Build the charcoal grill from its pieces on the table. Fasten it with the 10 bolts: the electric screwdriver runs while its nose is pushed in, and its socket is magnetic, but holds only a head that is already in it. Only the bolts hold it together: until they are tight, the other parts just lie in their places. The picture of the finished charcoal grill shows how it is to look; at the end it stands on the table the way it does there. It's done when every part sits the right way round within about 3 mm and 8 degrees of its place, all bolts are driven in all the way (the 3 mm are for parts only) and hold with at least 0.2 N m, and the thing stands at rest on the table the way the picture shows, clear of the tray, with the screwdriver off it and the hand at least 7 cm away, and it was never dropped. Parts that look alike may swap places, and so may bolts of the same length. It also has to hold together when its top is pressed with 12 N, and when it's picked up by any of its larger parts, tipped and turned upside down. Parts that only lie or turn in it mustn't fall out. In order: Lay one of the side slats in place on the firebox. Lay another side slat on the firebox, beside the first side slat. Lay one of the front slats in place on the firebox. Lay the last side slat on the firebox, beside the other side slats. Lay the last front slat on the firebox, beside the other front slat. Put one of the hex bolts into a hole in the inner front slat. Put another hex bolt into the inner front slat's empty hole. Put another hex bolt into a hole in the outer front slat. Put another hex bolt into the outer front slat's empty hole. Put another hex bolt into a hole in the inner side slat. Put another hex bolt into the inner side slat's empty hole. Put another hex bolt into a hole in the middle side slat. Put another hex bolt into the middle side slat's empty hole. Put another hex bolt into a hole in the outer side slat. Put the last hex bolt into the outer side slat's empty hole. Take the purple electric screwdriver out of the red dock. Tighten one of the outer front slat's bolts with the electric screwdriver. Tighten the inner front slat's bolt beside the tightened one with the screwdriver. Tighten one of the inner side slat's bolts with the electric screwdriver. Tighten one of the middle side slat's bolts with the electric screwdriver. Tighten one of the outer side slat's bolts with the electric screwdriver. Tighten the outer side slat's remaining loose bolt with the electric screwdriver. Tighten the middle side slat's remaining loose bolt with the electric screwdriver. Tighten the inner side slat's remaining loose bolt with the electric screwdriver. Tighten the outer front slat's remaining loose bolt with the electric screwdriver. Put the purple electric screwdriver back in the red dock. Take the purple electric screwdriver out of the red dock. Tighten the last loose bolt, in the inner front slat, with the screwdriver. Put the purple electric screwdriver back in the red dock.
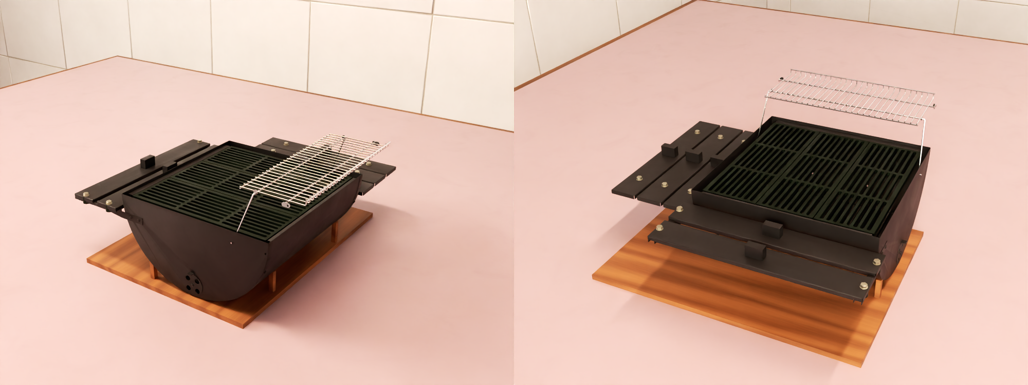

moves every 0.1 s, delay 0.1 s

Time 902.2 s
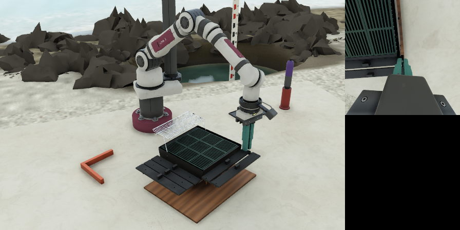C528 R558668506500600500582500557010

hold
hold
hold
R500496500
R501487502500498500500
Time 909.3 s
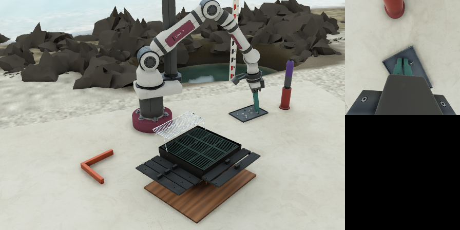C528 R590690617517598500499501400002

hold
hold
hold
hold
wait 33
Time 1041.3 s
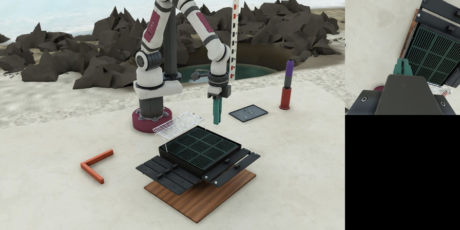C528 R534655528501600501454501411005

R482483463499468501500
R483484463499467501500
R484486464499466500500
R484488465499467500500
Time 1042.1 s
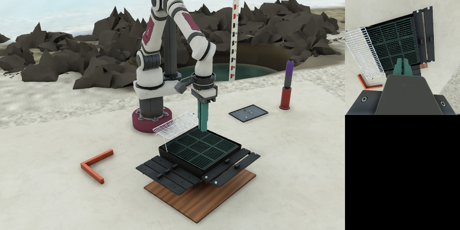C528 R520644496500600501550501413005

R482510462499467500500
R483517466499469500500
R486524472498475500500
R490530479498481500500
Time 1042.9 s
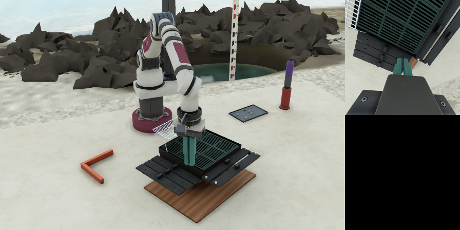C528 R510662476499600501592501461005

R500517498
R500512499500499500500
R500507500
hold
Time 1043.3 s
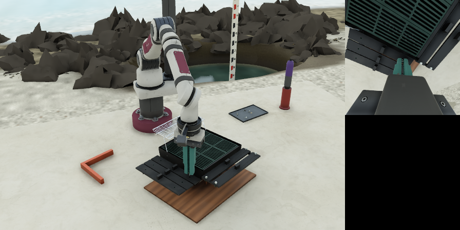C528 R509669475499600500593501463005

hold
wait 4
R500500500500500500490
R500501500500496500500
R501502500500493500500
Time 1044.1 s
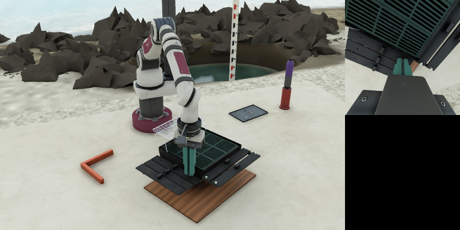C528 R509669475499600500593501463005

R501503500500491500500
R500503500500491500500
R500503500500492500500
R500503500500493500500
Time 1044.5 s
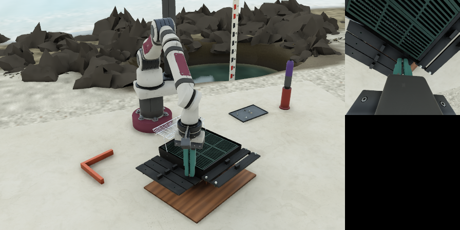C528 R510670475499600500597501476005

R500503500
R500503500
R500502499
R500502499
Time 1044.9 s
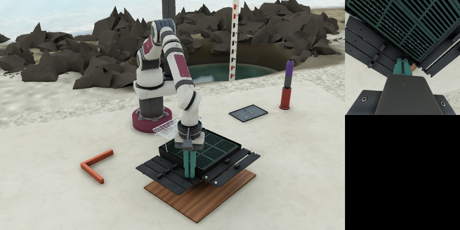C528 R510671475499600500598501480005

R501502500
hold
R500502500
hold
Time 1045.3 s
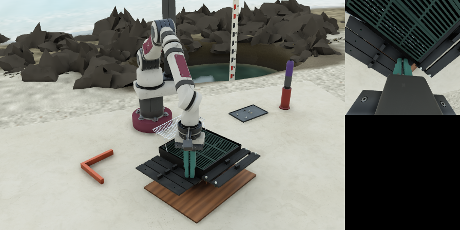C528 R510671475499600500598501480005

R500502499
R502502499
hold
R501502500
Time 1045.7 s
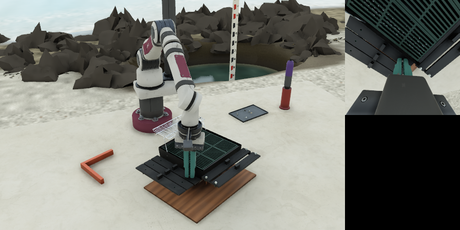C528 R510671475499600501598501480005

hold
hold
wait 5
R501502500500503499500
R500501500500522499500
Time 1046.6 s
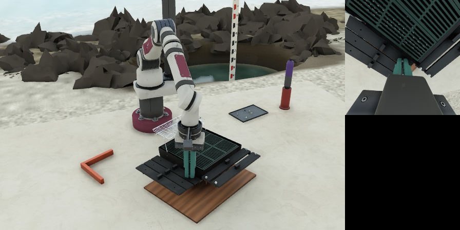C528 R510671475499600500598501480005

R500501500500543500500
R500501500500553500500
R501501500499554500500
R501501500500554500500
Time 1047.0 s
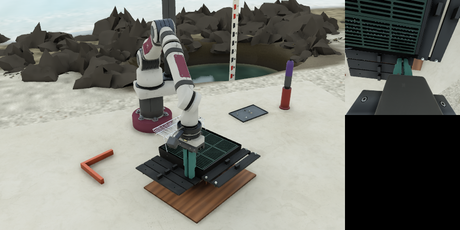C528 R509671475500600500567500426005

R500502500500554500500
R500502500500555499500
R500502500500554500500
R500501500500554500500
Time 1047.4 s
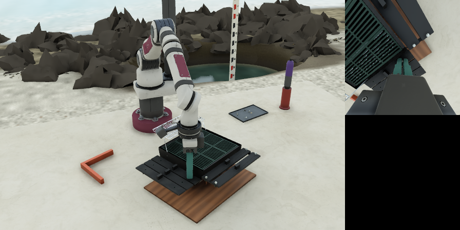C528 R509671475500600500491500400005

R501501500500554500500
R500501500500554500500
R500502500500554500500
R500502500500554499500
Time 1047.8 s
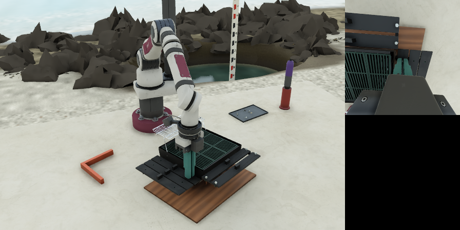C528 R509671476500600500421500438005

R501501500500554499500
R501501500500554500500
R500501500500554500500
R500501500499554500500
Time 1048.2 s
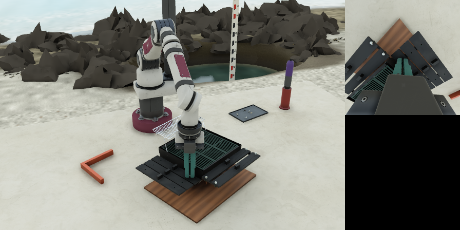C528 R510671476500600500401500515005

R500501499500554500500
R501501499500554500500
R501501500499554500500
R501501500499553499500
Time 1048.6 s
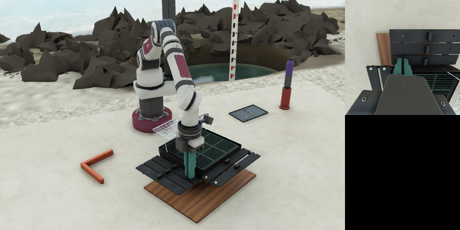C528 R510671476499600500444500583005

R501501500499553499500
R501501499500554500500
R501501499500554500500
R501501499499554499500
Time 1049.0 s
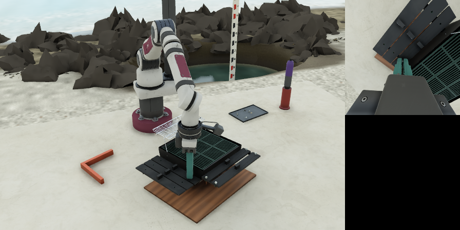C528 R510671476499600500522500598005

R500501500499550499500
R500500500499531500500
R500498500500511500500
hold
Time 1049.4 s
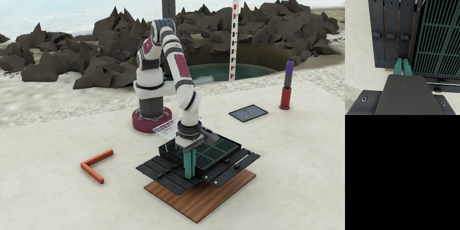C528 R510671475499600499572501570005

hold
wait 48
R500498500500500500515
R500498500500500500505
hold
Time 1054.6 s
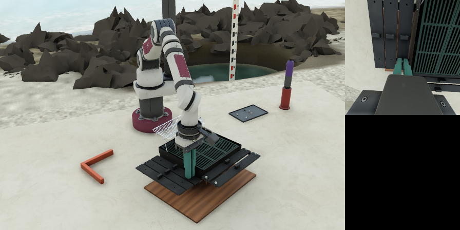C528 R510671475500600500572500569009

hold
R500499500
R500491500
R501482500499500500500
